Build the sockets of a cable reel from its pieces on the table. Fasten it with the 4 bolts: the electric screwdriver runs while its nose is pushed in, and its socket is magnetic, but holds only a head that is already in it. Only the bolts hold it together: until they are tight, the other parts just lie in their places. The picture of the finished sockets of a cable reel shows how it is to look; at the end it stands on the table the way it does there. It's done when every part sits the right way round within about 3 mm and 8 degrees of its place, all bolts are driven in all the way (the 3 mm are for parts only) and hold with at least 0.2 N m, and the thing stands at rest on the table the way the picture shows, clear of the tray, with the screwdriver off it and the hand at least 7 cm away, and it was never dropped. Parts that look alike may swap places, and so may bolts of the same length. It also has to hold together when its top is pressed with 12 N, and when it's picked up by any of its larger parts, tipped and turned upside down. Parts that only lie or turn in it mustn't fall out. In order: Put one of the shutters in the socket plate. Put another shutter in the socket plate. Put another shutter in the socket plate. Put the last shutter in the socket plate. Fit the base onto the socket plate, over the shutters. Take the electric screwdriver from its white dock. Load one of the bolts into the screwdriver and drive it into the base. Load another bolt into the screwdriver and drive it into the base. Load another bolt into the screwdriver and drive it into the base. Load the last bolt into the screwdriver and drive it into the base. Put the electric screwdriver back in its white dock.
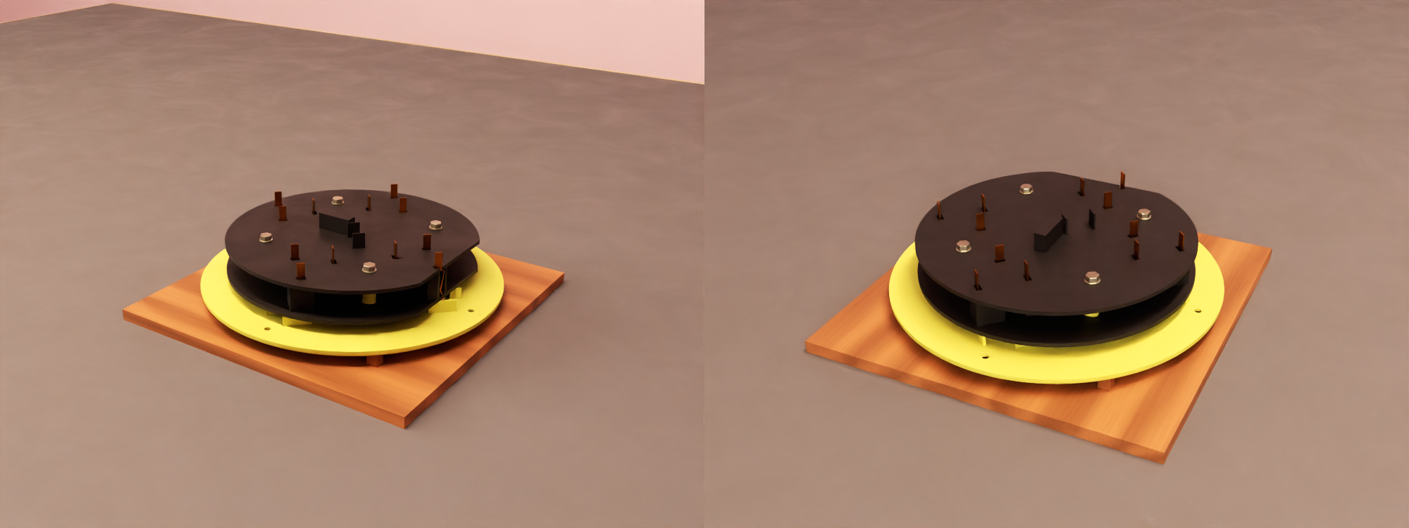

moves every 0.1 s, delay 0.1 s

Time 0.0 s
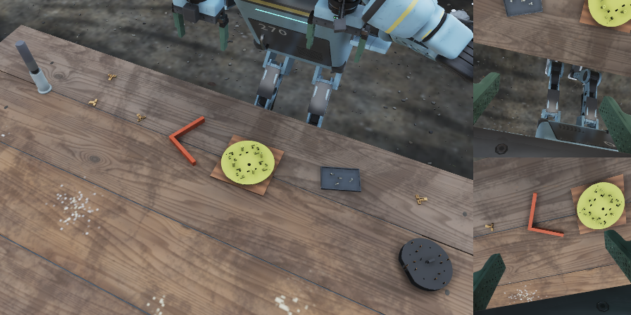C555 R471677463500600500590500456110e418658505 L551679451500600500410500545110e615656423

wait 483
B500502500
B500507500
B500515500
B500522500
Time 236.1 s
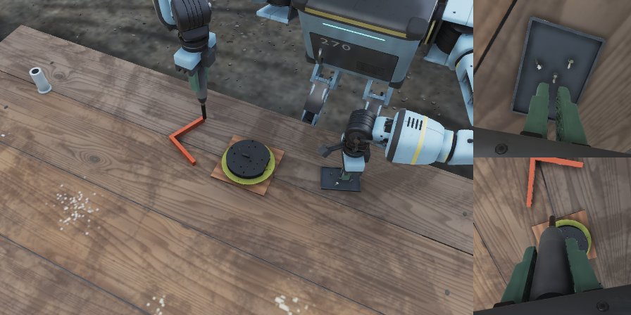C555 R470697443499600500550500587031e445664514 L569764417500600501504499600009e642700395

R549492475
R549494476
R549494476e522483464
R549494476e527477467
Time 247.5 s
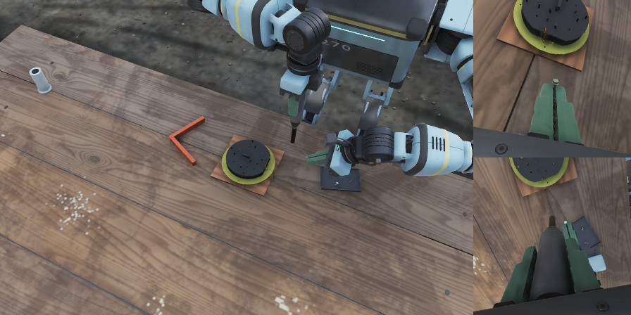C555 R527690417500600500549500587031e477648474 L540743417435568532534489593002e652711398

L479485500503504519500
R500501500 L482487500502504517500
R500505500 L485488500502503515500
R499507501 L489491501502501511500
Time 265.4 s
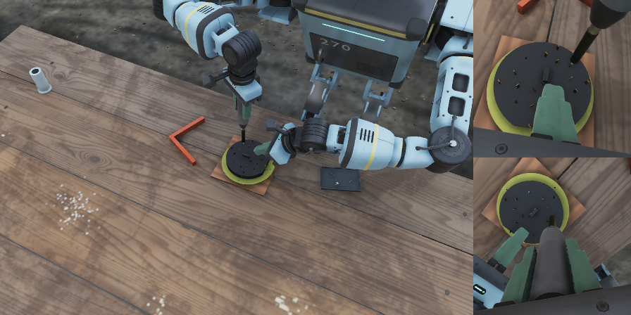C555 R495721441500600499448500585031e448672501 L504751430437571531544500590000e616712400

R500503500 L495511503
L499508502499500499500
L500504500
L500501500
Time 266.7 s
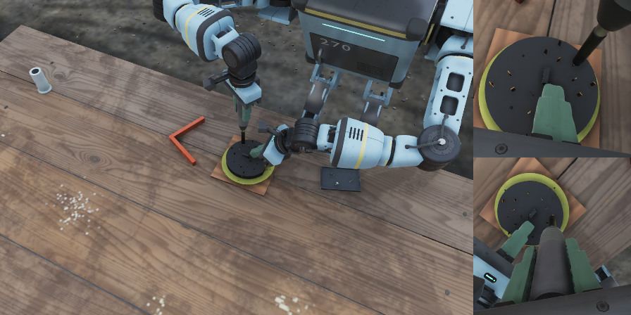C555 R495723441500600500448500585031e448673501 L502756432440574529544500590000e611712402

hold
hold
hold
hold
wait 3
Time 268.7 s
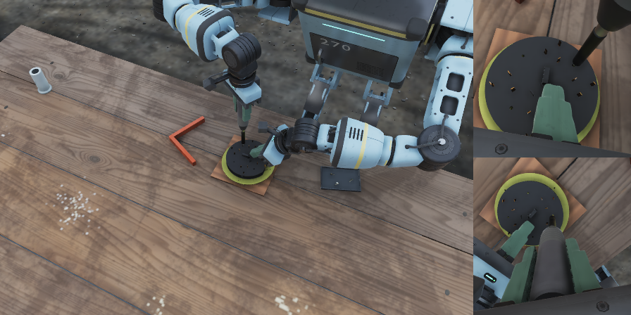C555 R495723441500600500448500585031e448673501 L502756432440574529544500590000e611712402

hold
hold
hold
hold
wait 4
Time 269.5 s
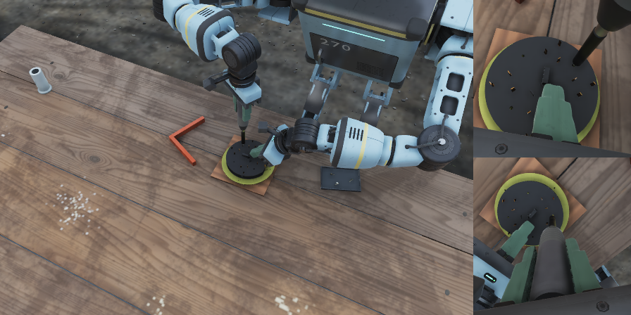C555 R495723441500600500448500585031e448673501 L502756432440574529544500590000e611712402

hold
hold
hold
hold
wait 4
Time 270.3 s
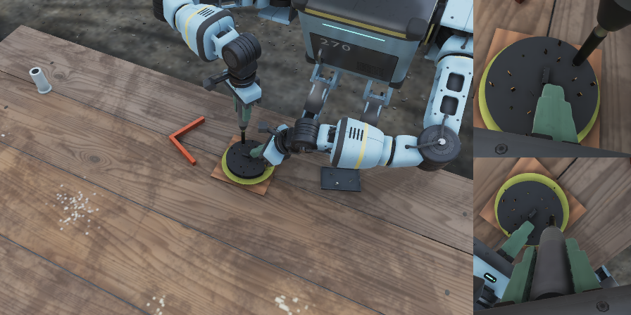C555 R495723441500600500448500585031e448673501 L502756432440574529544500590000e611712402

hold
hold
hold
hold
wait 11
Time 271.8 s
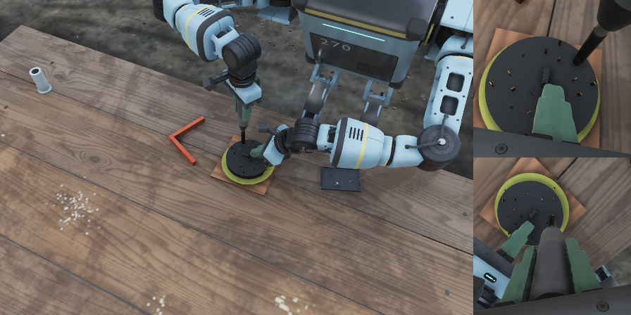C555 R495723441500600500448500585031e448673501 L502756432440574529544500590000e611712402

R500500500 L500501500
R499501500 L500503500
R499502500 L500504500
R499502501 L500505501
R500503501 L500505501
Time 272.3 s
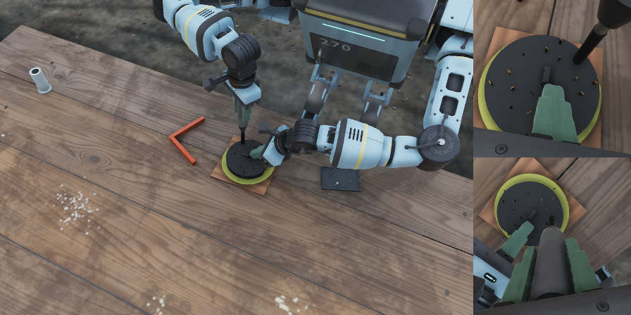C555 R494724441500600500448500585031e448673502 L502757431440574529544500590000e611713402

R500503500 L501505500
L501506500
R500501500 L501506500501500499500
hold
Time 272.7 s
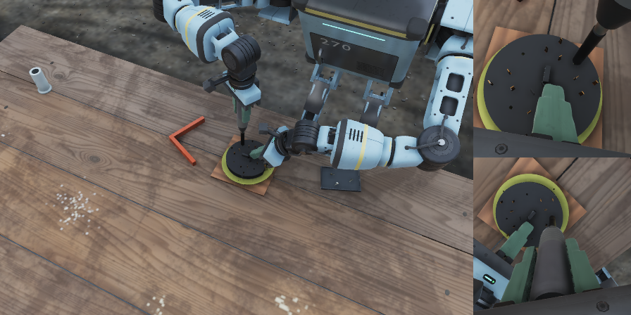C555 R494725441499600500448500585031e447674502 L502757432439574529544501590000e611713403

hold
hold
hold
hold
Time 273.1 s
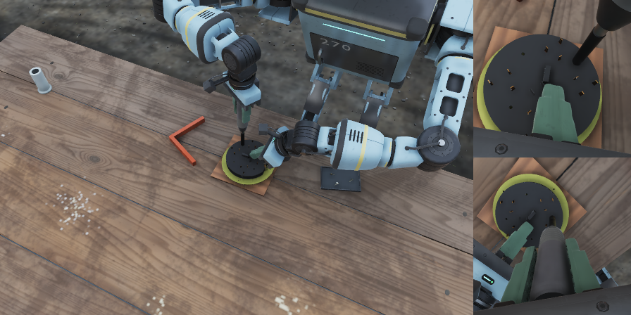C555 R494725441499600499448500585031e447674502 L502757432439573530544500590000e611714403

R500501500
R501503500
R501504500
R500504500
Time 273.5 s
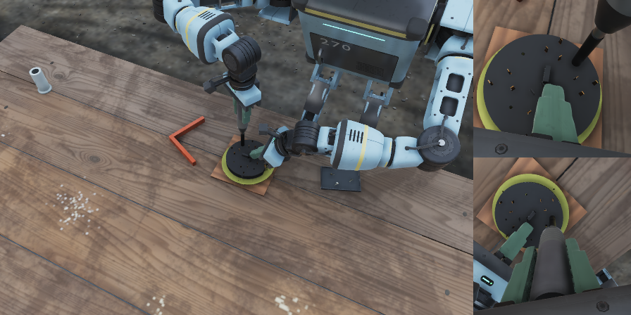C555 R494726441499600499448500585031e447674502 L502757432439573530544500590000e611714403

R500506500
R500507500
R500507500
hold
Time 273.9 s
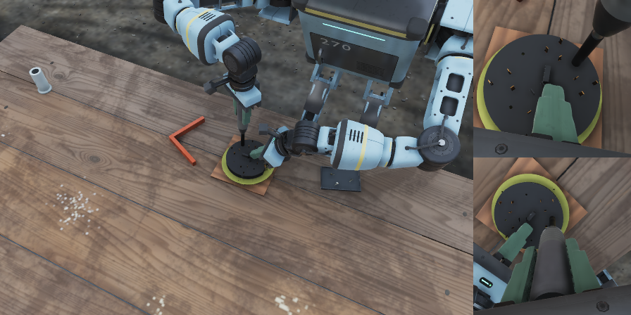C555 R494727441499600499448500585031e447675502 L502757432439573530544500590000e611714403

hold
hold
hold
R500506500
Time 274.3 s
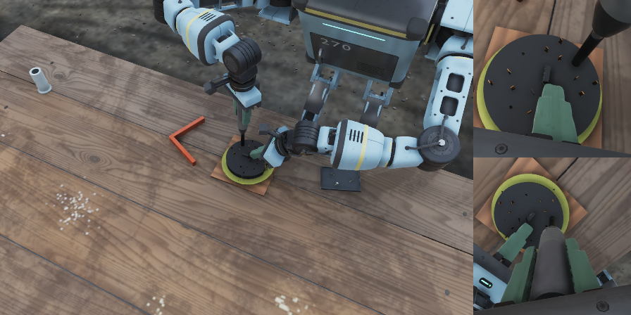C555 R494727441499600499448500585031e447675502 L502757432439573530544500590000e611714403

hold
hold
hold
hold
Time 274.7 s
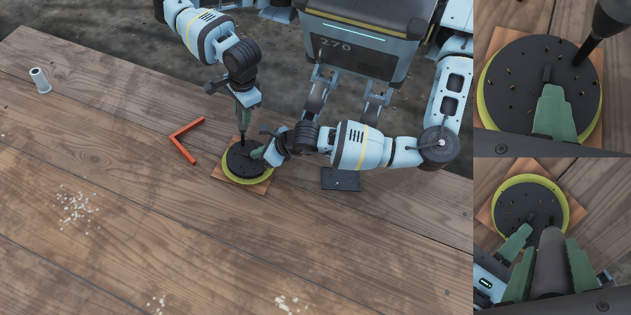C555 R494727441499600499448500585031e447675502 L502757432439573530544500590000e611714403

hold
hold
hold
hold
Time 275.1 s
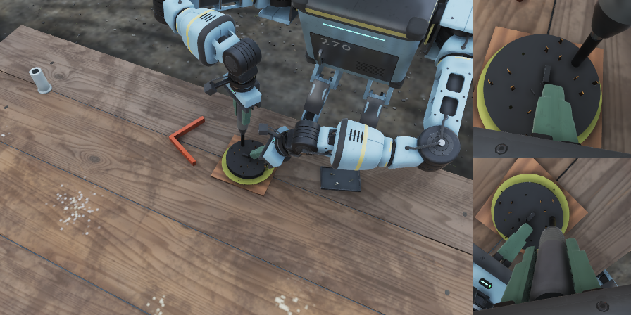C555 R494727441499600499448500585031e447675502 L502757432439573530544500590000e611714403

R500505500
hold
R500506500
hold
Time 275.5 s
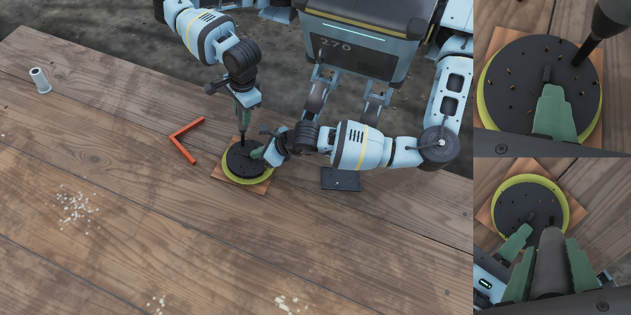C555 R494727441499600499448500585031e447675502 L502757432439573530544500590000e611714403

hold
hold
Re500499501
hold
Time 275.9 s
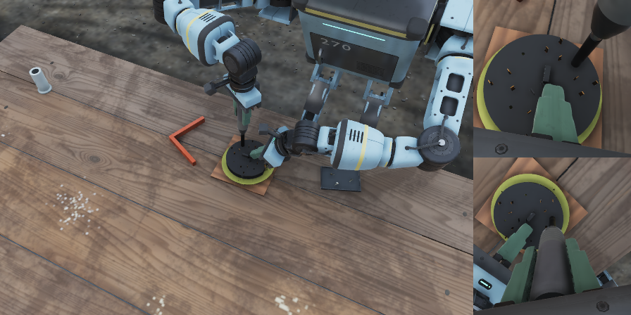C555 R494727441499600499448500585031e447675502 L502757432439573530544500590000e611714403

hold
R500506500
hold
R500506500
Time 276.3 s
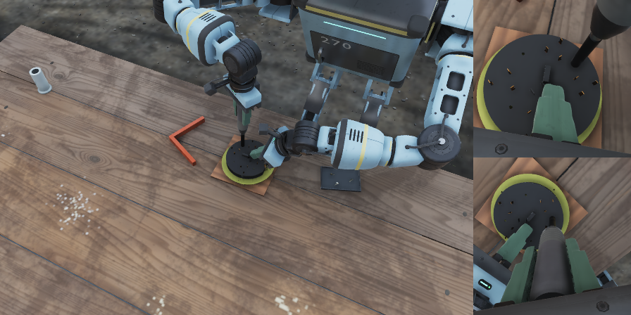C555 R494727441499600499448500585031e447674502 L502757432439573530544500590000e612713403

hold
hold
hold
hold
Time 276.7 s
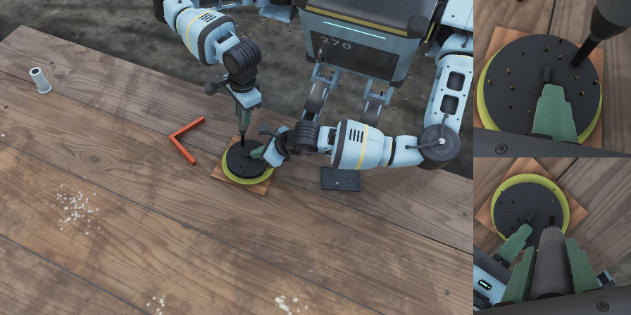C555 R494727441499600499448500585031e447674502 L502757432439573530544500590000e612713403

hold
hold
hold
hold
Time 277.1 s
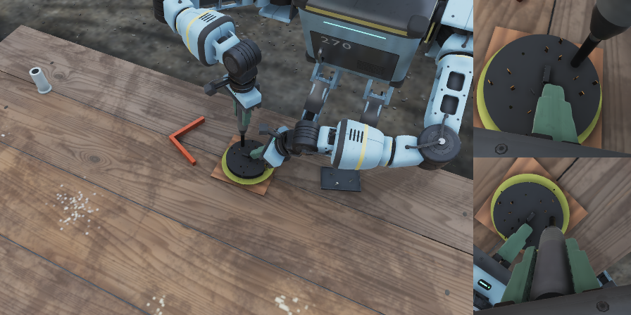C555 R494727441499600499448500585031e447674502 L502757432439573530544500590000e612713403

hold
R500505500
R500503500
R500500500
R501495500
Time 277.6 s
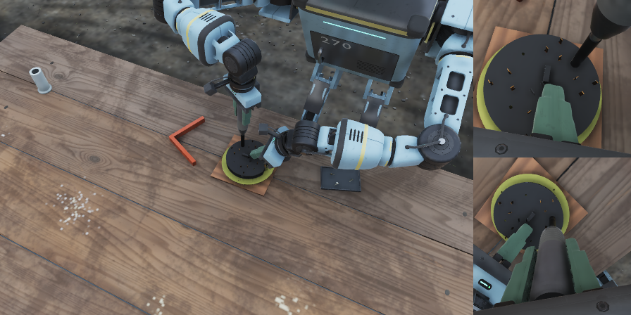C555 R494727441499600499448500585031e447674502 L502757432439573530544500590000e612713403

R501491500
R501487500
R500486501
R499489500
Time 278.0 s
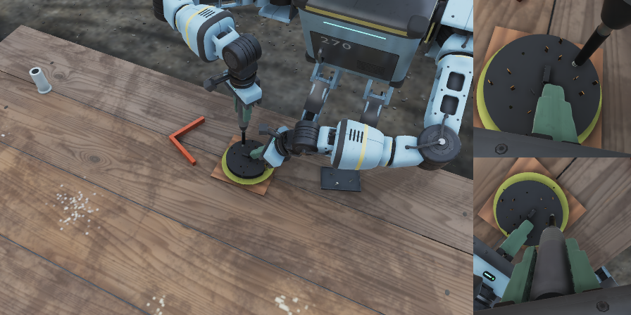C555 R495723441500600499448500585031e448673502 L502757432439573530544500590000e612713403

R499493500
R500496499
hold
hold
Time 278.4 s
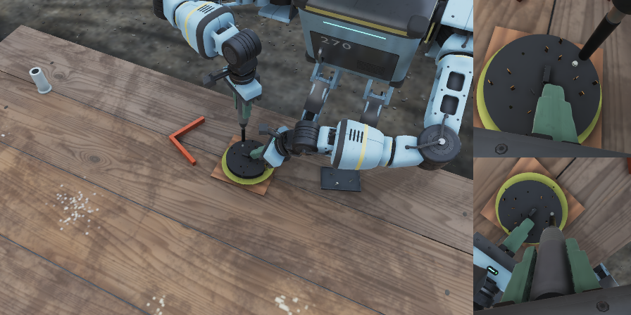C555 R495720441500600500448500585031e448672502 L502757432439573530544500590000e612713403

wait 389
R499498500
R500496500 L501503500
R502492499 L501499500
R506486495 L502492500
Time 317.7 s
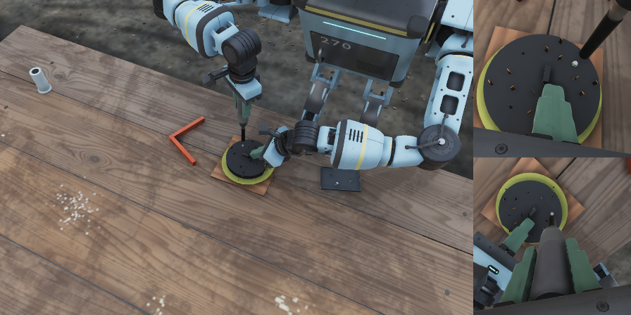C555 R495720441500600500448500585031e448671502 L502757432439574530544500590000e612713403

R512480490 L505485499499500498514
R520475484 L512483497499498495510
R527472479 L521486495499497492500
R532471475e524479467 L531492493498496489500
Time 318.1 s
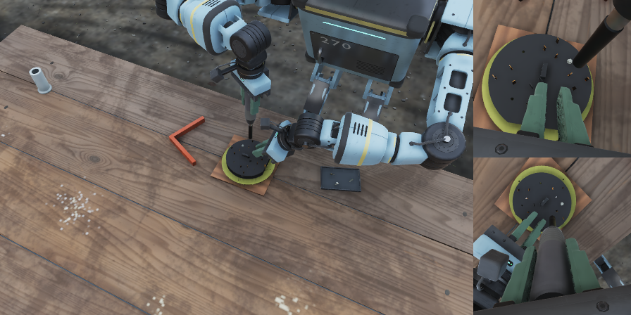C555 R501710436500600500448500585031e451667496 L506751431443577528542498591010e612709401

R535471473 L539497492497494486500
R536470473 L544500491497493484500e518480490
R534471474 L545502491497493484500
R529475477 L547504491496492483500
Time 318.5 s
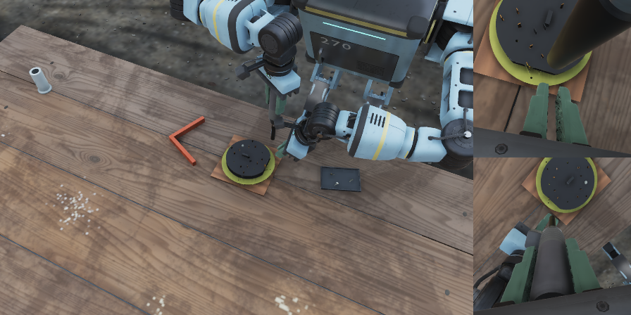C555 R517697424499600500448500585031e463658481 L523750427458588520533494594010e620702397

R523481481 L548506491495492483500
R515487487 L548507490495492484500e517486495
R509493493 L547509490495492484500
R503496497 L545510491494492484500
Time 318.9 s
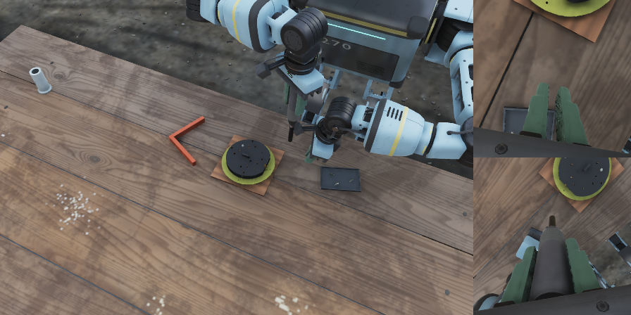C555 R526690417500600500448500585031e475653472 L544753423479597510519494598010e628695394

L541512492494492486500
L533515493496494489500
L524516495497496492500
L514516497498498495500
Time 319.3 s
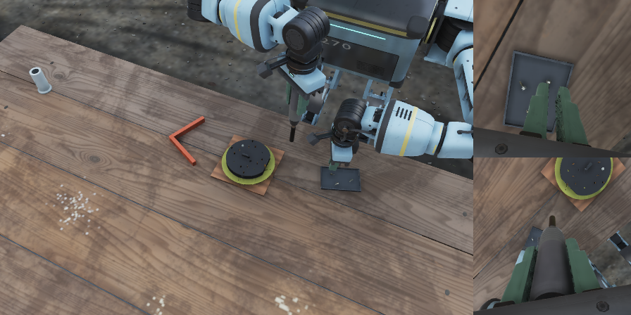C555 R526690417500600500448500585031e476653472 L560758420496600502508499600010e634694394

L506514500499499498500e499503501
L502511500
L500506500
hold
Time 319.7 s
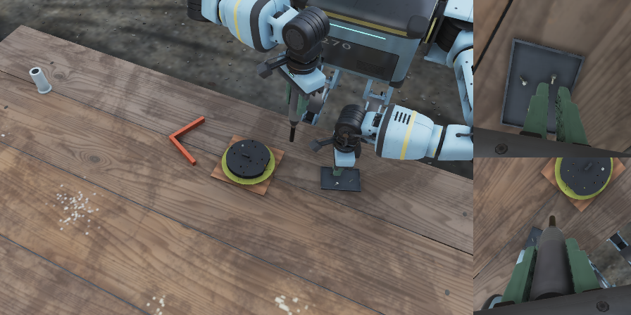C555 R526690417500600500448500585031e476653472 L563764420499600500507500600010e635695394

hold
L500500500
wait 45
L500501500
L500503500
L500505500
L500508499
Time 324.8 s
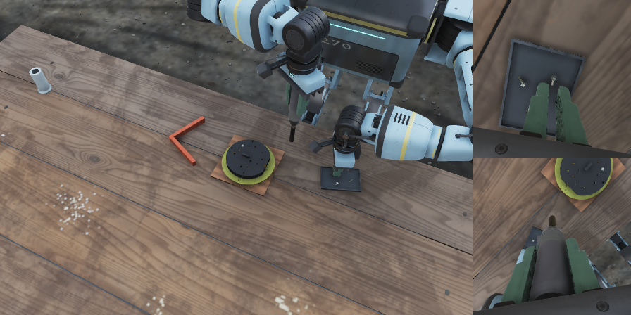C555 R526690417500600500448500585031e475653472 L563764420499600500507500600010e635696394

L500508500500499499500
L500506501
L500504500500500500500
hold
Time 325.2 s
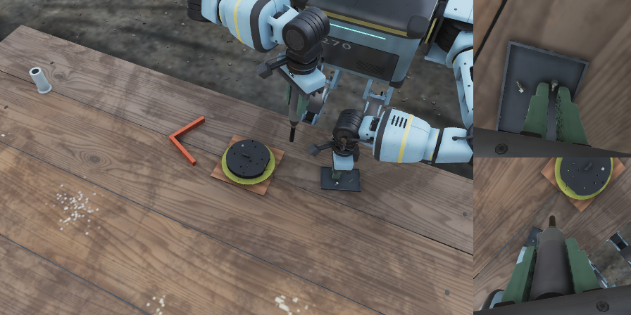C555 R526690417500600500448500585031e475653472 L563767420500600500506500600010e634698394

hold
L500501500500500500490
hold
hold
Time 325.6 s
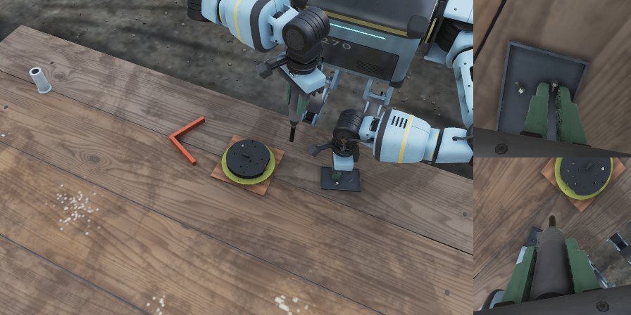C555 R526690417500600500448500585031e475653472 L563768420500600500506500600003e634698394

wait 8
L501500500
L501498500
L500493499
L498486499501500501500
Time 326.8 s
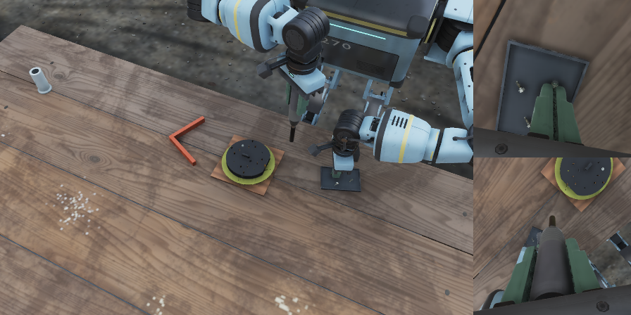C555 R526690417500600500448500585031e475653472 L563767420500600500506500600002e634698394

L495483500502501504500
L492482500503503507500
L488483500505504510500
L484485500506505513500
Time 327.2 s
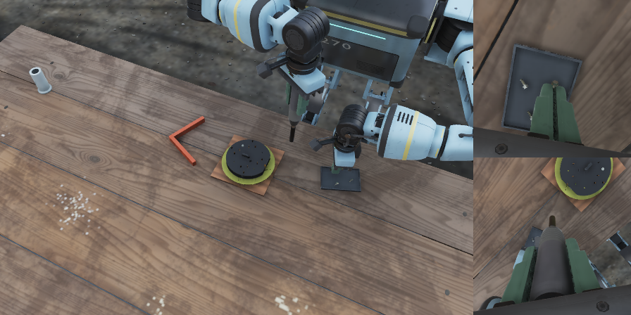C555 R526690417500600500448500585031e475653472 L561761420494600503509498600002e637695394

L482487500507505515500
L481488499507505517500e516504501
L480488498507506518500
L481487498506506517500
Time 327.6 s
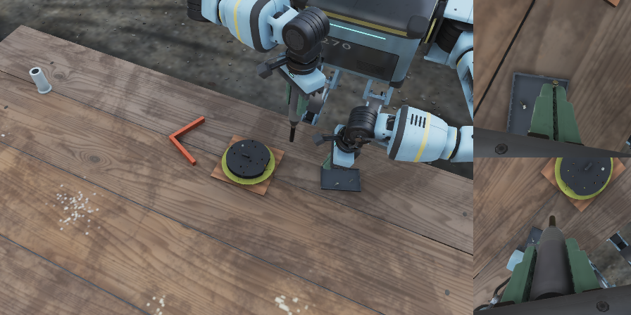C555 R526690417500600500448500585031e475653472 L554755419473595513517491598002e643697394

L481487499506505517500
L481486500506505518500
L481486499505505518500
L481486498505504518500
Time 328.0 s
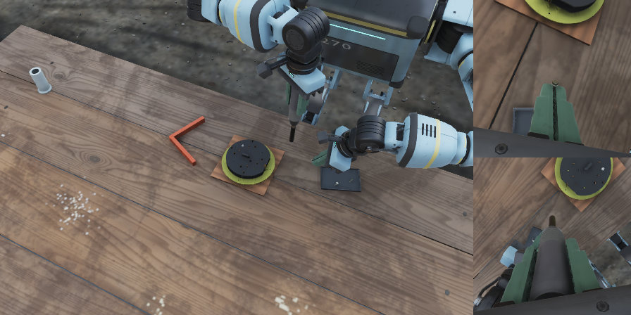C555 R526690417500600500448500585031e475653472 L545749419451583525529488595002e648701395

L482486499505504518500
L482486499504504518500
L482485498504504518500e503514505
L482485498504503518500
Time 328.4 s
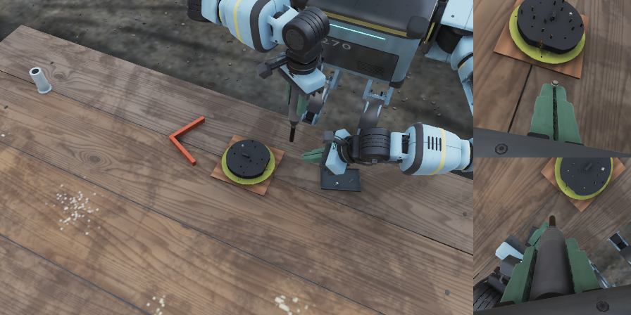C555 R526690417500600500448500585031e475653472 L537742418432565534538492592002e651707398

R500501500 L484486498504503518500
R500504500 L486488499503502516500
R501506499 L489490499502501512500
R501507499 L493493500501501508500
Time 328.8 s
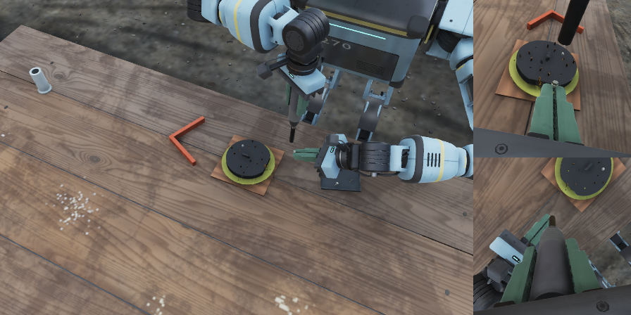C555 R526691417500600500448500585031e475653472 L529736417420544540543497590002e651715400

R500506500 L496496500501501505500
hold
hold
hold
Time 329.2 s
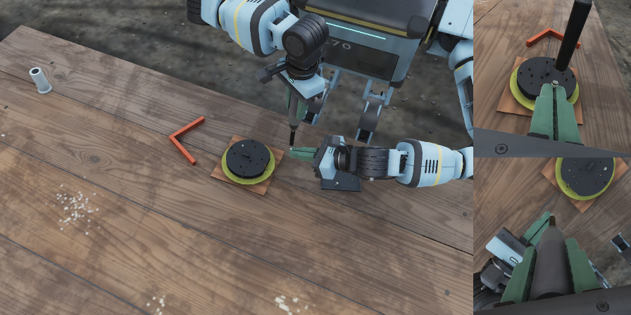C555 R526693416500600500448500585031e475654471 L527734417417537541544500590002e650719402

hold
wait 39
R501501500
R501505500
R501508500
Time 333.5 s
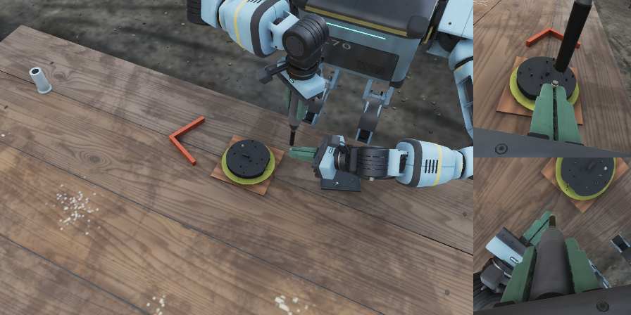C555 R527694416500600500448500585031e475654471 L527734417417537541544500590002e650719402

R501508499
R501508499
R501506499 L500499500
R500503500
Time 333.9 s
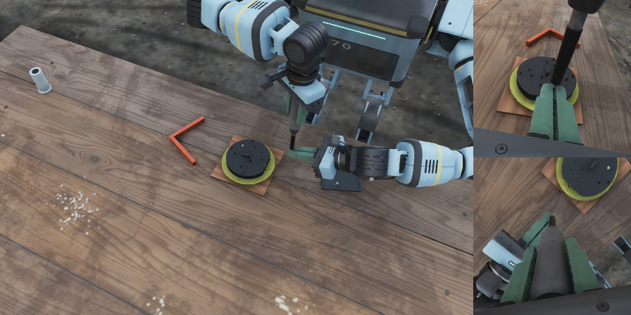C555 R527698416500600500448500585031e475656471 L527734417417537541544500590002e650719402

hold
R499501501
hold
R499501501
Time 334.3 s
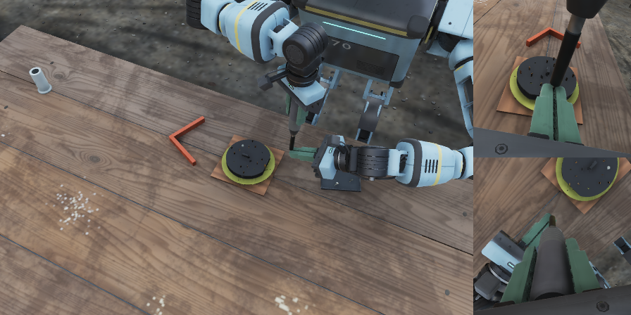C555 R527698416500600500448500585031e474657471 L527734417417537541544500590002e650718402

hold
L500499500501500502500
L500499501503500505500
L499499501504500508500
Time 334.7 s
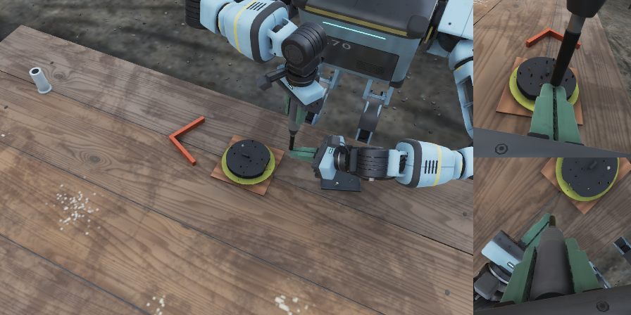C555 R526698416500600499448500585031e474657471 L527734417416535542544500590002e650719402

R500500500 L499499501504500510500
L499498500504500508500
hold
L500499500501500502500
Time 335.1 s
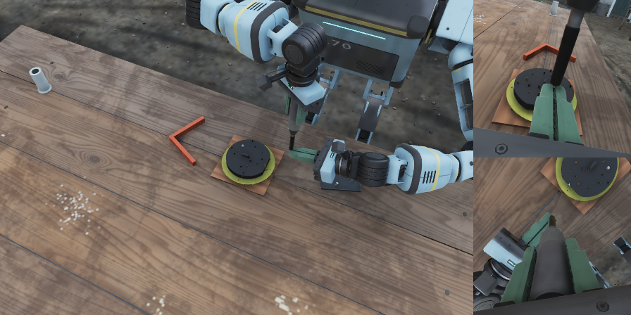C555 R526698416500600500448500585031e474657471 L527734417413523543544500590002e651727406

hold
hold
hold
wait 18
R500500500500496500500
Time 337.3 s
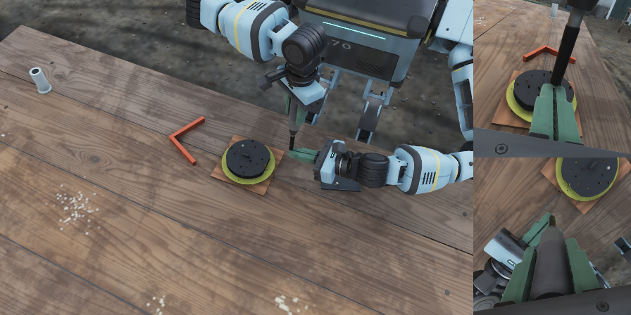C555 R526698416500600500448500585031e474657471 L527734417413522543544500590002e651728407

R500500500500489500500
R500500500500485500500
R500500500500483500500
R500500500500482500500
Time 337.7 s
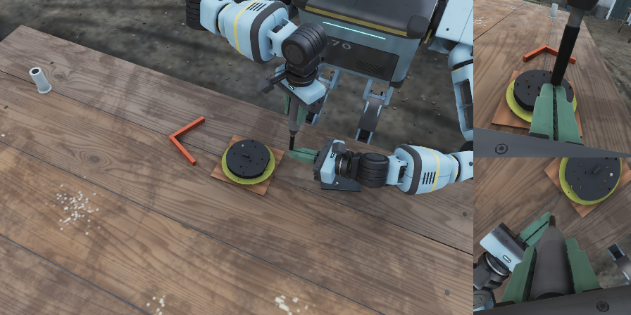C555 R526698416500600500437500577031e474658471 L527734417413522543544500590002e651728407

R500500500500483500500
R501500500500483500500
R501500500500483500500
R500500500500483500500
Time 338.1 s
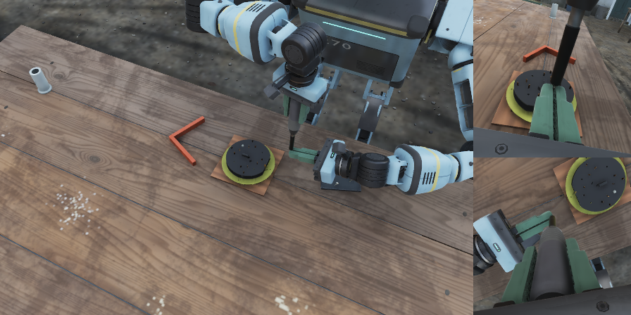C555 R527698416500600500419500558031e474659470 L527734417413522543544500590002e651728407

R500500500500483500500
R500500500500483500500
R500500500500483500500
R501499500500483500500
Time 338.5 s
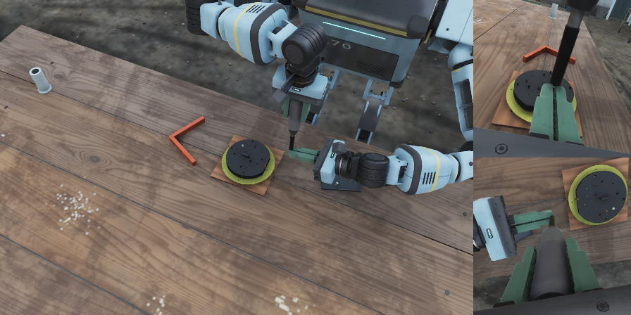C555 R527698416500600500406500535031e474660470 L527734417413522543544500590002e651728407

R501499500500483501500
R501499500500483500500e501496501
R500499500500483500500e500491503 Le501495497
R500499500500483500500e500492503
